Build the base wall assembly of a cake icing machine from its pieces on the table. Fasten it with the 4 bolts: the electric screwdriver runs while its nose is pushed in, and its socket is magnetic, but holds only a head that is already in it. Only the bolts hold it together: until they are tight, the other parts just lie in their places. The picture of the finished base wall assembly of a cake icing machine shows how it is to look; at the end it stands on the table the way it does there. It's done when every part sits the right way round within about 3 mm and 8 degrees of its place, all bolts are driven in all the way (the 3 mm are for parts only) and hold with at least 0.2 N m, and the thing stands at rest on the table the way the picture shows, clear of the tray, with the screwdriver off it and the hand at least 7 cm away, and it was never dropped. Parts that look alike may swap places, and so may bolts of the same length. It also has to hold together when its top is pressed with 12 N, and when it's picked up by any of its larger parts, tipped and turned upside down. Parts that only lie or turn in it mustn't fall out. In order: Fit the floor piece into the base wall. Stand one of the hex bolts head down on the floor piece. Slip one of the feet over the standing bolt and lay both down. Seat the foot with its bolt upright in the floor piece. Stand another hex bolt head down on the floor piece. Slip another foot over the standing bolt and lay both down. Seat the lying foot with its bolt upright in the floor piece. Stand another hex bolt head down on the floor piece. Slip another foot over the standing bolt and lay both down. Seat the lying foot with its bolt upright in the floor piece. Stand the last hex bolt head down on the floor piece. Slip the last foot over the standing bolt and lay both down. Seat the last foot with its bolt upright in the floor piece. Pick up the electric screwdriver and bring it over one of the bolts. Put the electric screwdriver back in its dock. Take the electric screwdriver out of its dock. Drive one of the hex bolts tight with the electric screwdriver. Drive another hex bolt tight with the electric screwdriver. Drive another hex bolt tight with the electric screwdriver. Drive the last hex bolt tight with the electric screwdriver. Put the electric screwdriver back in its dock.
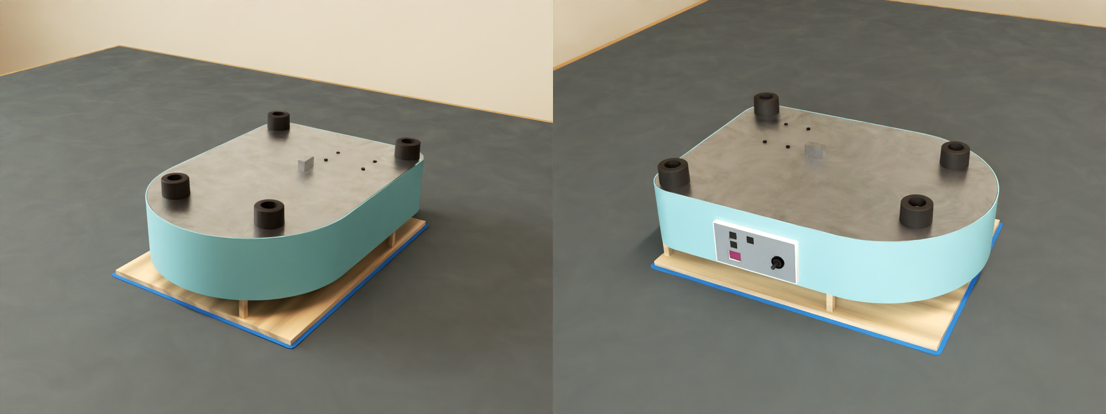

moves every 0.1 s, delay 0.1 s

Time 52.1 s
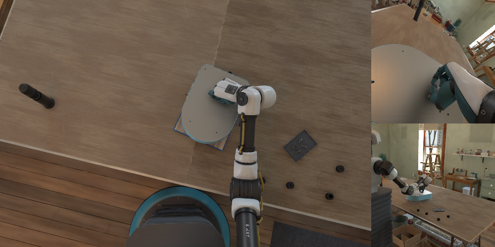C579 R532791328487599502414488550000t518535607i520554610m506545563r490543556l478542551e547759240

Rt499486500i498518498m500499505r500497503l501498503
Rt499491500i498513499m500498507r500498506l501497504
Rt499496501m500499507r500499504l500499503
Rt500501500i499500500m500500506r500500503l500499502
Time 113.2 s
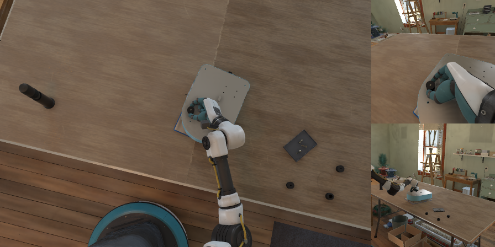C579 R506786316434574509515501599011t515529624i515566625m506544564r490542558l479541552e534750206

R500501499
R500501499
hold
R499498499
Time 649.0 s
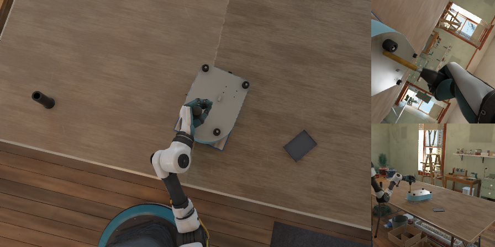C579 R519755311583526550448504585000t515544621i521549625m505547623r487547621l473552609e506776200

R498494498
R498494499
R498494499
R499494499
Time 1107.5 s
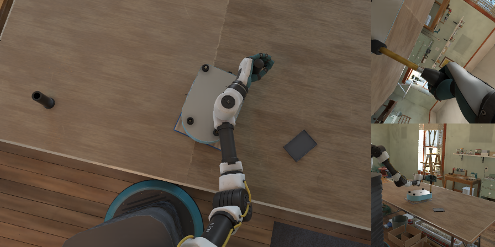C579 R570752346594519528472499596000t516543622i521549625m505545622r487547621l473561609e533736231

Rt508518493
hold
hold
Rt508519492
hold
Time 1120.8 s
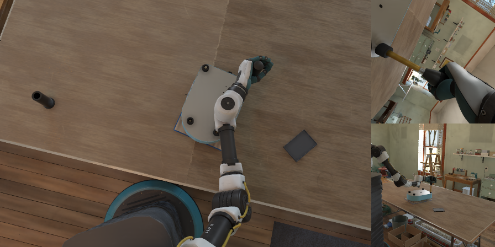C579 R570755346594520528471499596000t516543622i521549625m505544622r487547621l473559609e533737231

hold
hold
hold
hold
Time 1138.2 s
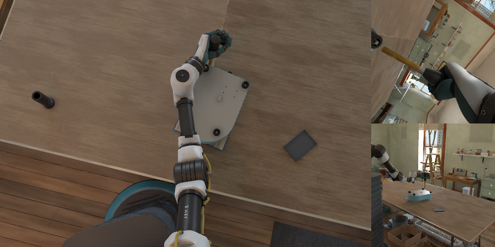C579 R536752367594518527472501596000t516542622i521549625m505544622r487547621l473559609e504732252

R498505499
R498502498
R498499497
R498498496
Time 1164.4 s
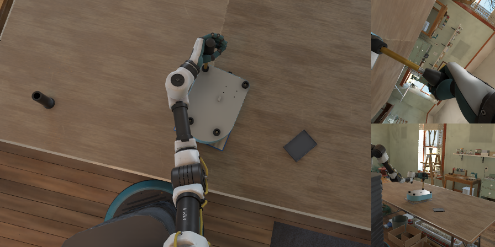C579 R532752364594518528472501596000t516543622i521550625m505544622r487547621l473562609e502735249

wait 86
R500497499
hold
hold
R499498499
hold
R499498499
hold
hold
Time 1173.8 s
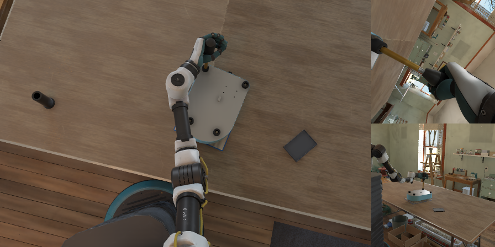C579 R532752364594518528472501596000t516543622i521550625m505544622r487547621l473562609e502735249

hold
R499498498
hold
hold
R499498499
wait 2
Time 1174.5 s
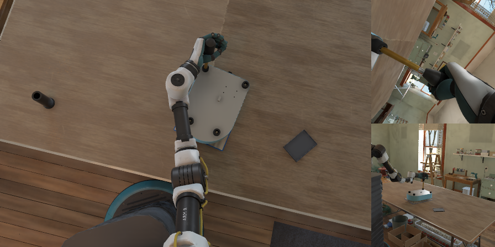C579 R532752364594518528472501596000t516543622i521550625m505544622r487547621l473562609e502735249

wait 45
Rl501501500
hold
hold
Ri497477488
hold
hold
hold
hold
hold
hold
hold
hold
hold
hold
R499495498
R499492498
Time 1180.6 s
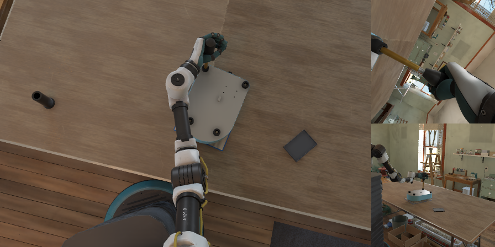C579 R532752364594519527472501596000t516543622i521550625m505544622r487547621l473562609e502734249

R499489499
R499487499
R499490499
hold
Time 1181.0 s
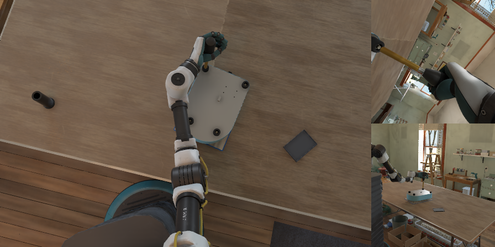C579 R532750364594519528472501596000t516543622i521550625m505544622r487547621l473562609e502735249

hold
hold
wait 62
R499499497501500500500
R499501495502500500500
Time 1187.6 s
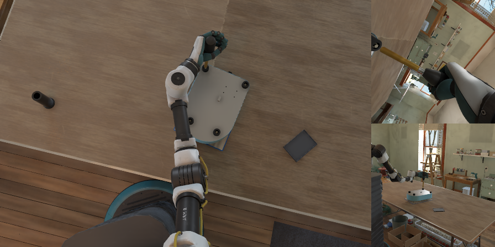C579 R532749364594518528472501596000t516543622i521550625m505544622r487547621l473562609e502735249

R499503496502500500500
R499502497
R499501498
R499500499
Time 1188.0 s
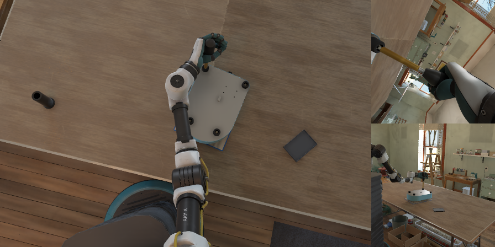C579 R532751363594517528472499596000t516543622i521550625m505544622r487547621l473562609e502735248

R499500499
hold
hold
hold
hold
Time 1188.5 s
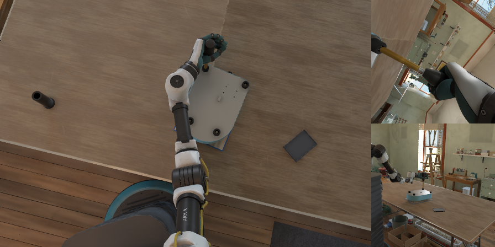C579 R532751363594517528472499596000t516543622i521550625m505544622r487547621l473562609e502735248

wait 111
R500497499
hold
R500498499
hold
hold
hold
hold
hold
hold
hold
hold
hold
hold
hold
hold
hold
hold
hold
hold
hold
hold
hold
hold
hold
hold
hold
hold
hold
hold
hold
hold
hold
hold
hold
hold
hold
hold
hold
hold
hold
hold
hold
hold
hold
hold
hold
hold
hold
hold
hold
hold
hold
hold
hold
hold
hold
hold
hold
hold
hold
hold
hold
hold
hold
hold
hold
hold
hold
hold
hold
hold
hold
R499497498
hold
hold
hold
hold
hold
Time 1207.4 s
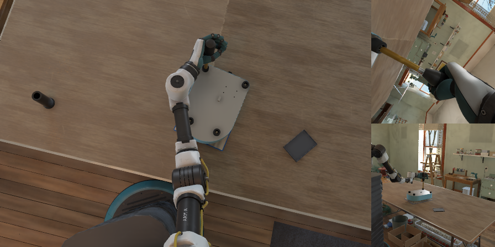C579 R532751363594517528472499596000t516543622i521550625m505544622r487547621l473562609e503735248

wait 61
R499497499
hold
hold
R499498499
hold
R499498499
R499498499
hold
hold
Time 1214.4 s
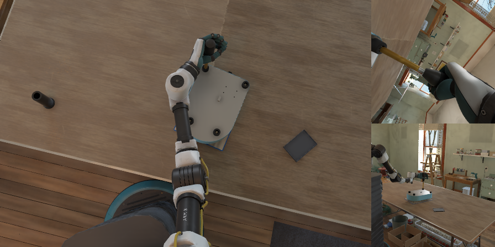C579 R532752363594517528472499596000t516543622i521550625m505544622r487547621l473562609e502735248

hold
R499498498
hold
hold
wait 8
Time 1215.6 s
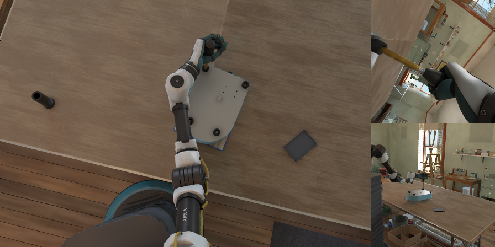C579 R532752363594517528472499596000t516543622i521550625m505544622r487547621l473562609e502735248

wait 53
R499497499
hold
hold
R499496499
hold
hold
hold
R499497498
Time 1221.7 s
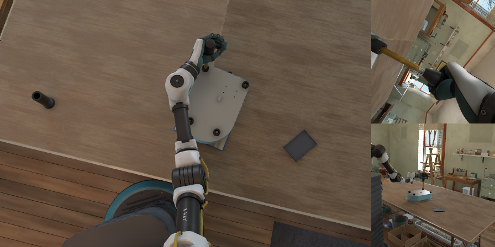C579 R532752363594517528472499596000t516543622i521550625m505544622r487547621l473562609e502735249

hold
hold
hold
R499498498
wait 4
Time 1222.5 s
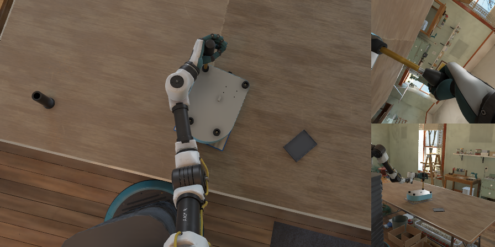C579 R532752363594517528472499596000t516543622i521550625m505544622r487547621l473562609e502735248

R499498498
hold
hold
hold
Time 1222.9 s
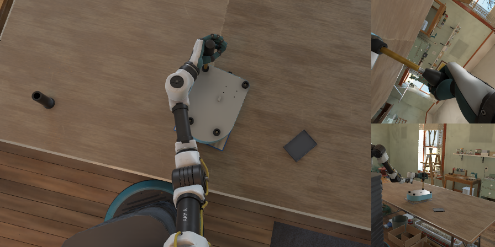C579 R532752363594517528472499596000t516543622i521550625m505544622r487547621l473562609e502735248

hold
hold
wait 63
R499496499
R499493499
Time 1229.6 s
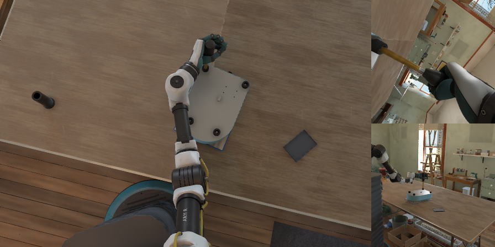C579 R532752363594517528472499596000t516543622i521550625m505544622r487547621l473562609e502735248

R499490499
R499488499
R499490499
hold
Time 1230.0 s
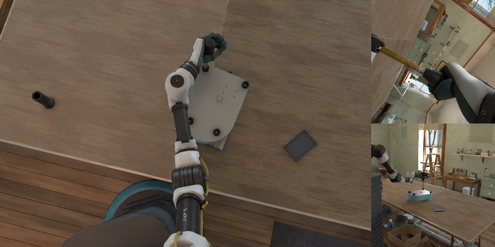C579 R532750363594517528472499596000t516543622i521550625m505544622r487547621l473562609e502735248

R499496499
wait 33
Rl502500500
hold
hold
Rl501500500
hold
hold
hold
hold
hold
hold
hold
hold
hold
hold
R499500499
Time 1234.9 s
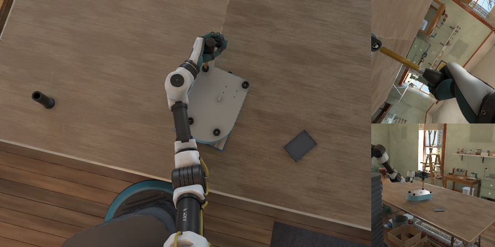C579 R532749363594517528472499596000t516543622i521550625m505544622r488547621l473563609e502735248

R500503499
R500504499
R500502499
R499500499
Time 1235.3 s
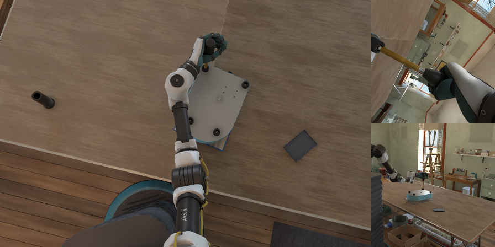C579 R532750363595517528472499596000t516543622i521550625m505544622r488547621l473563609e502735248

R499500499
hold
R499498498
hold
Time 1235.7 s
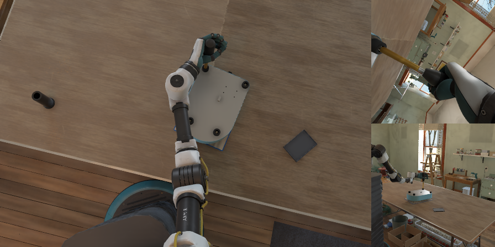C579 R532752363594517528472499596000t516543622i521550625m505544622r488547621l473563609e502735249

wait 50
Rl501500500
hold
hold
hold
hold
hold
hold
hold
hold
hold
R500498499
hold
hold
hold
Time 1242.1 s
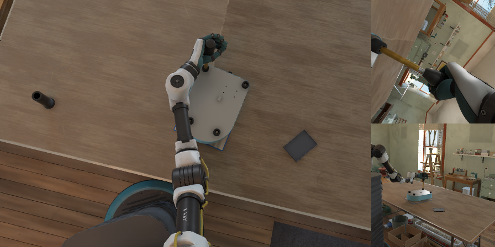C579 R532752363594517528472499596000t516543622i521550625m505544622r487547621l473563609e502735249

R499498499
hold
hold
hold
hold
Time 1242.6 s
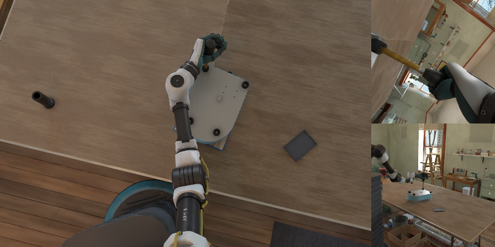C579 R532752363594517528472499596000t516543622i521550625m505544622r487547621l473563609e502735249

hold
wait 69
R499498498
hold
hold
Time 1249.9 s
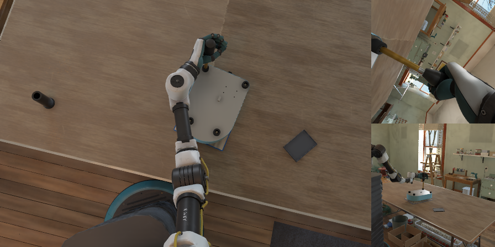C579 R532752363594517528472499596000t516543622i521550625m505544622r487547621l473563609e502735249

R499499499
hold
hold
hold
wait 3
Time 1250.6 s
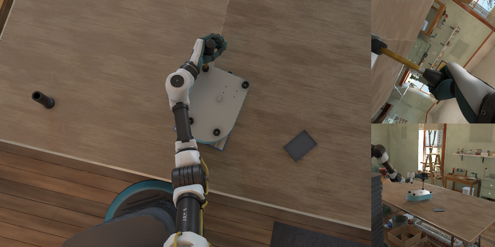C579 R532752363594518528472499596000t516543622i521550625m505544622r487547621l473563609e502735249

hold
hold
hold
hold
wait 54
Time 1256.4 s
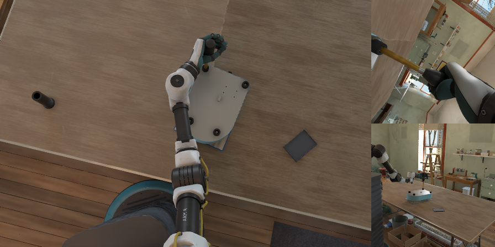C579 R532752363594518528472499596000t516543622i521550625m505544622r487547621l473563609e502735249

hold
hold
hold
hold
hold
hold
hold
hold
hold
R499498498
hold
hold
R499498498
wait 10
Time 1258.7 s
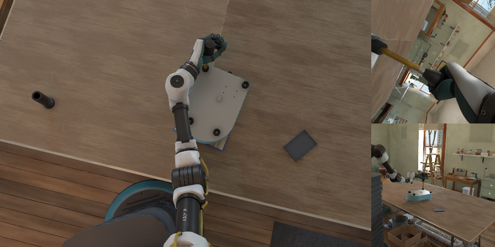C579 R532752363594518528472499596000t516543622i521550625m505544622r487547621l473563609e502735249

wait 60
R499497498
hold
hold
hold
hold
hold
hold
hold
hold
hold
hold
